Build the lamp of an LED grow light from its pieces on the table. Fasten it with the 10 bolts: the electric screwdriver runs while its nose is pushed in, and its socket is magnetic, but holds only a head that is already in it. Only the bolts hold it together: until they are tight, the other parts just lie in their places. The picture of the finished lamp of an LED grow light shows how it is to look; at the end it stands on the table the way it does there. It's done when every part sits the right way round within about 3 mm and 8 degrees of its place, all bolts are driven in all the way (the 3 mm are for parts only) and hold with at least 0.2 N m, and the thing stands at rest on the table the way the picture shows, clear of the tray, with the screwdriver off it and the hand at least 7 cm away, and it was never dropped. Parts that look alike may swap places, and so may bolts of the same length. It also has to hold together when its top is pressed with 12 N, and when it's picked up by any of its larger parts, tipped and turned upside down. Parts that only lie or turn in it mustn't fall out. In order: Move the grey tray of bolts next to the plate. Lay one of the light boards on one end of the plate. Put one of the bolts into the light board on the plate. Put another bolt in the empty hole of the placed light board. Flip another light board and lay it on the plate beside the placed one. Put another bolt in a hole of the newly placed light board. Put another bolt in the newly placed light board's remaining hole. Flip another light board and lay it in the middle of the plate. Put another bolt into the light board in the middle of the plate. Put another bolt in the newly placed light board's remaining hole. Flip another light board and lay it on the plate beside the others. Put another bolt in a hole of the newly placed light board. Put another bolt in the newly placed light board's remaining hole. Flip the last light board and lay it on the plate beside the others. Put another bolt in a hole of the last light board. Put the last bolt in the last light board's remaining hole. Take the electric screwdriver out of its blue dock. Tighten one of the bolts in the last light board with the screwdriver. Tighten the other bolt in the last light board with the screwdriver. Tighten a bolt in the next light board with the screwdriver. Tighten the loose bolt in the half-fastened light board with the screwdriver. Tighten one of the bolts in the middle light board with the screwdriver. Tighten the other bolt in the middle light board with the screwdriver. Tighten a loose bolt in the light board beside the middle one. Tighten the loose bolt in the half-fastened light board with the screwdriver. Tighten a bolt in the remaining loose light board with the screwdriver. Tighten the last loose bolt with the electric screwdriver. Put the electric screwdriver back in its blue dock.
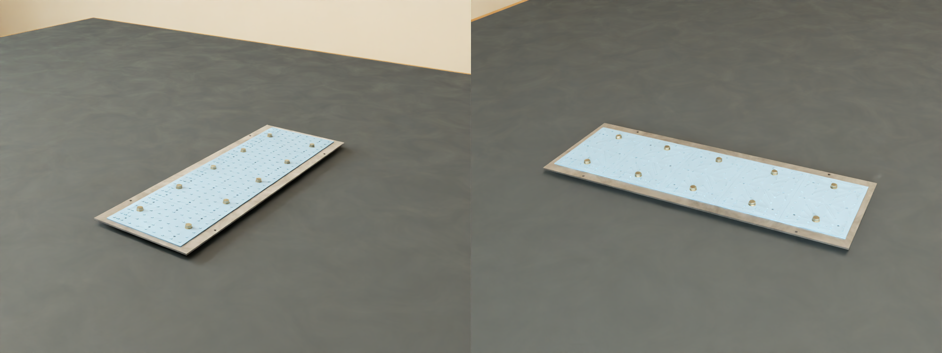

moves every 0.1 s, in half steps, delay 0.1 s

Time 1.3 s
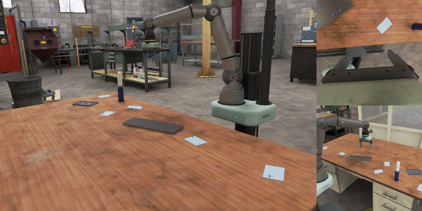C515 R490545645501600501439500579110e579473644

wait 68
R500496500
R500488500e500488500
R500476500e500474500
R500464500e500462500
R500456500e500452500
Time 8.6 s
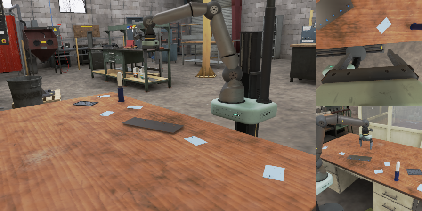C515 R490539645501600501439500579110e579468644

R500446500e500444500
R500440500e500434500
R500436500e497424501
R500434500e497416501
R500434500e496406500
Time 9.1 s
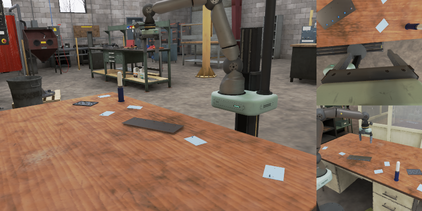C515 R490522645501600501439500579110e580455643

R500438500e493400501
R498444499e493398501
R497452501e490398502
R500464500e490404502
R500476500e492416503
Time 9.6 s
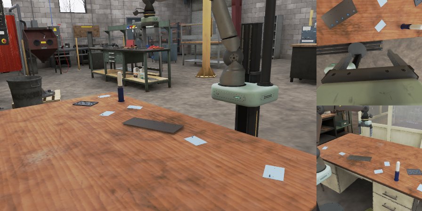C515 R490508645501600501439500579110e580442643

R500488500e493434501
Re493454501
hold
R500500500
hold
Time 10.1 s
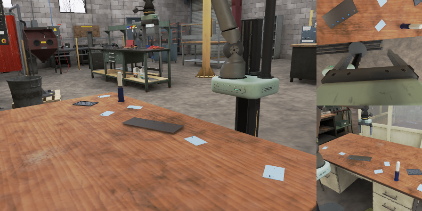C515 R490506645502600501439500579110e579434644

hold
hold
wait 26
B500499500
B500493500
B500483500
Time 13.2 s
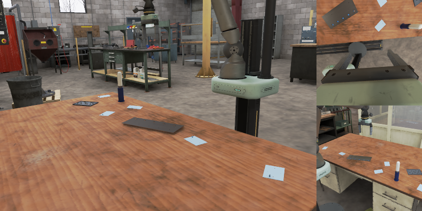C515 R490506645501600501439500579110e579434645

B500472500
B500463500
B500456500
B500449500
B500443500
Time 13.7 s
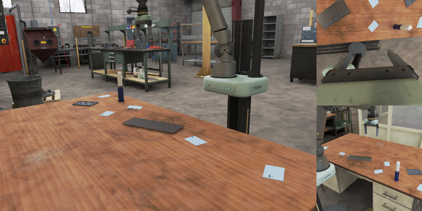C515 R477506663501600501439500579110e566434662

B500438500
B500435500
B501434500
B501435500
B499436500
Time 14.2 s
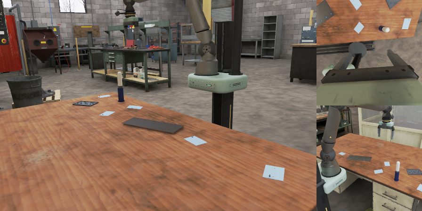C515 R454506691501600501439500579110e544434690

B500439500
B501443500
B500449500
B500456500
B500464500
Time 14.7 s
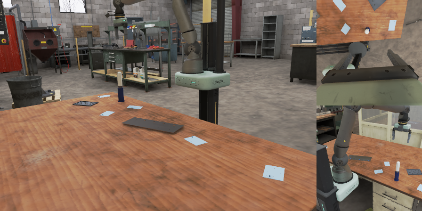C515 R436506716501600501439500579110e525434715

B500473500
B500483500
B500493500
hold
hold
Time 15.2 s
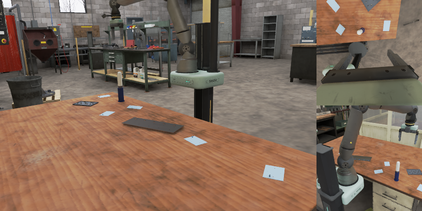C515 R431506722501600501439500579110e520434721

hold
hold
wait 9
R498502499
R493510497500504500500
R484520491500508500500
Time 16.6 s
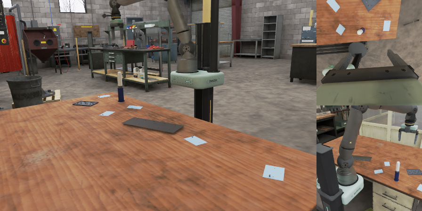C515 R431506722501600501439500579110e520435721

R472532484500512500500
R464544478500518500500
R454556476500524500500
R447564476500526500500
R444570474500528500500
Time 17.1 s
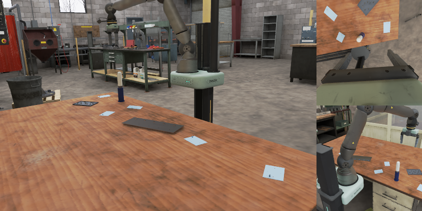C515 R421518717502600501454500589110e507440720

R444570472499528502500
R447570471499526502500
R449568472500526500500
R447568471500526500500
R446570473501526503500
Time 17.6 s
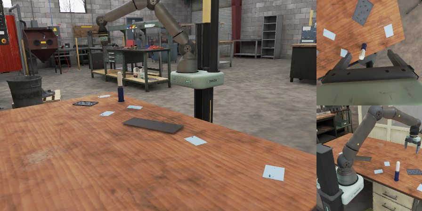C515 R406538709502600501478500598110e489452716

R445570477501526503500
R441568475499526502500
R443570476500524500500
R445570475500524500500
R447574471499524502500
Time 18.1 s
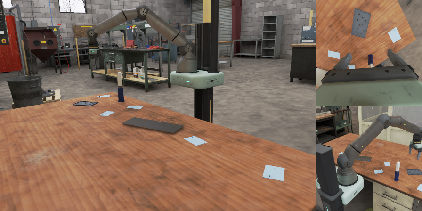C515 R390558702502600501503499600110e473470711

R451576471499524502500
R455578473499524502500
R456576475499524502500
R459570483500520500500
R464566487500516500500
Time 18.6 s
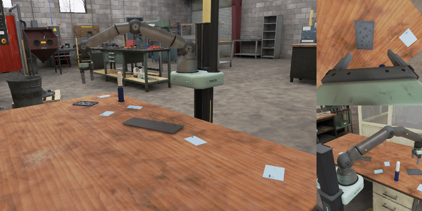C515 R377579695502600500526499596110e461494705

R472562488499512502500
R484558491499508502500
R494548498
R500540500
R500528500
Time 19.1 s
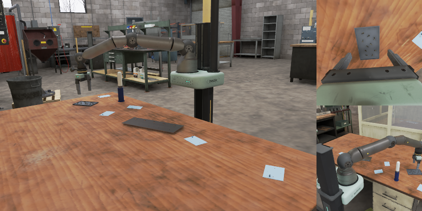C515 R372594693502600500534500594110e458509704

R500518500
R500506500
hold
hold
hold
R500500500500502500500
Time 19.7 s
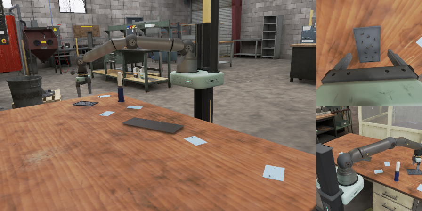C515 R372598692502600500534500594110e457510704

hold
hold
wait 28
R500504500
R501512498
R500524496
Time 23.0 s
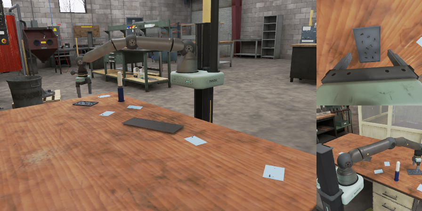C515 R372599692502600500535500594110e457511704

R498536495
R499544497
R500546500
R500538500499502502500
R500530500
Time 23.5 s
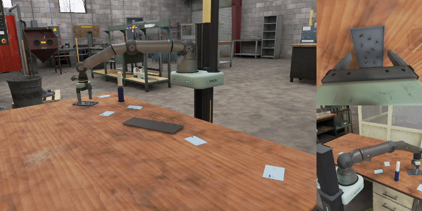C515 R372610692501600500536500593110e456520703

R500518500
R498510499
R498504499
hold
hold
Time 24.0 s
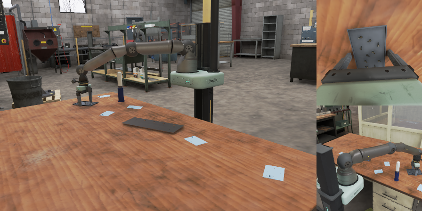C515 R372613692501600500536500593110e456522703

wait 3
R500500500500500500460
hold
R500500500
hold
hold
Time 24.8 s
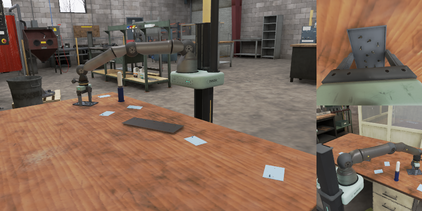C515 R372613692501600500536500593096e456522703

hold
hold
hold
hold
hold
hold
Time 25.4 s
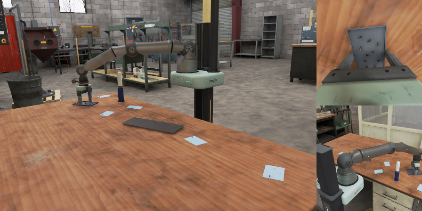C515 R372613692501600500536500593096e456522704

hold
hold
hold
hold
hold
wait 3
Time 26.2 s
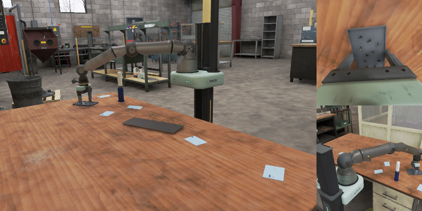C515 R372613692501600500536500593096e456522703

hold
hold
hold
hold
R498496499
R498490499
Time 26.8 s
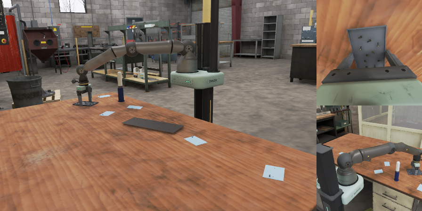C515 R372613692501600499536500593096e456522704

R500482500
R502470501
R501462498
R505456493500496500500
R515460489500490500500
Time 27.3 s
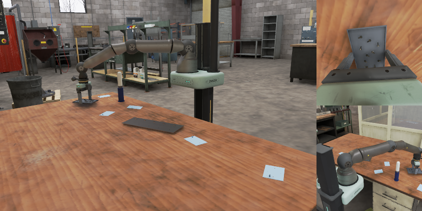C515 R373606691501600500534500594096e457515703

R528468486500482500500
R546478478500472500500
R559482468500464500500
R567486463501460498500
R569490464503458499500
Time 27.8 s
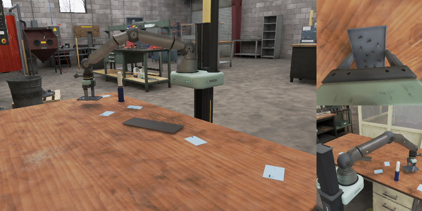C515 R386602684501600500506500600096e462495700

R571492460500458500500e522442494
R571492456500458500500
R572492458501458498500
R573492459501458498500
R572492463500458500500
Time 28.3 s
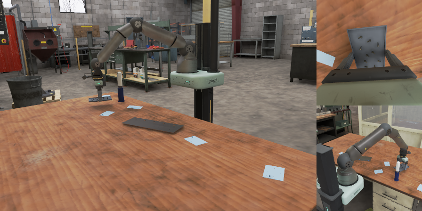C515 R406601673501600501465499594096e468481697

R573494459500456500500
R570494458500456500500
R567492459501458498500
R567492459501458498500
R570492458500458500500
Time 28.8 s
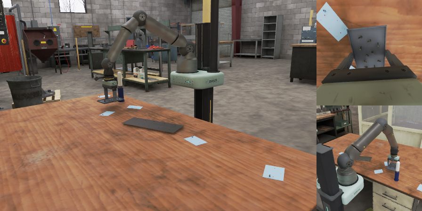C515 R425601661501600502429499570096e475473693

R572492458500458500500
R573494459501458498500
R574496457501458498500
R571494456498458499500
R573494459498458499500
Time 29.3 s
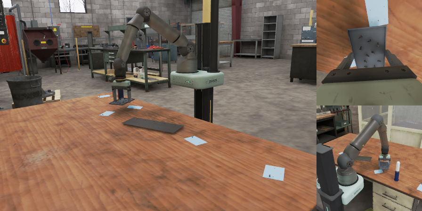C515 R446601649500600501406500535096e481467687

R573498466500458500500
R575498462500456500500
R572498458500458500500
R572498458500458500500
R572498457500458500500
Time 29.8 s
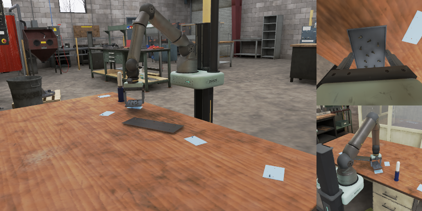C515 R466602639500600501400500494096e488464680

R572498458500458500500
R571498460500456500500
R570496462500456500500
R570494462500458500500
R568496461500458500500
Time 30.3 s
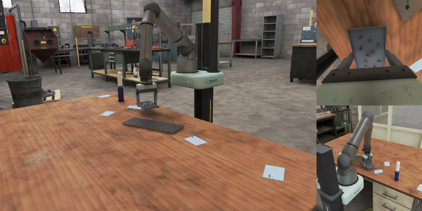C515 R485602628499600501412500453096e495464671

R571498460500458500500
R573500459501458498500e517508470
R569500460500460500500
R558504466498466499500
R548508474498474499500
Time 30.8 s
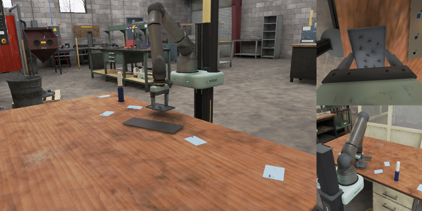C515 R504604617499600501436500423096e500466661

R528512486500482500500
R515518491500490500500
R505520498
R504518500
R502512501
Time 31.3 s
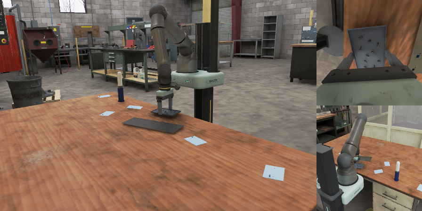C515 R508610614499600501444500417096e502471656

R502508501
R502504501
hold
R500496500
R499496502
hold
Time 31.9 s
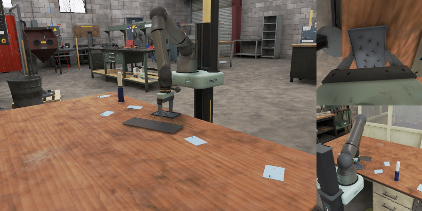C515 R509612614499600501444500417096e502472654

hold
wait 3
R500500500500500500514
hold
R500498500
R499490502
